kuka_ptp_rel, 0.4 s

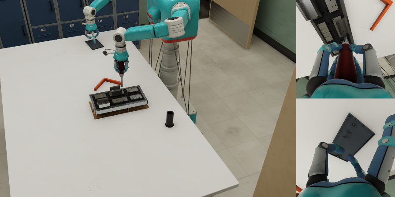R joints 61 49 -68 78 -103 77 38, 523 -290 56, 0 0 -100, -100 -4 0, 13, tips 0 -13 111, 96 0 108, 0 14 111, -96 0 108. L joints 82 85 -87 99 -79 75 -32, 452 441 213, 1 -1 -100, 50 -87 1, 26, tips 0 21 122, 20 0 122, 0 -19 122, -19 0 122. Torso joints 456. Base. Camera 754 2011 1233, -22 -76 -61, -96 28 1

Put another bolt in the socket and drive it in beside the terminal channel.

R: PTP_REL {A1 -0.18, A2 -1.59, A3 2.24, A4 -4.89, A5 -0.25, A6 1.14, A7 26.53}
R: GRIP(12.7)
L: GRIP(11.4)
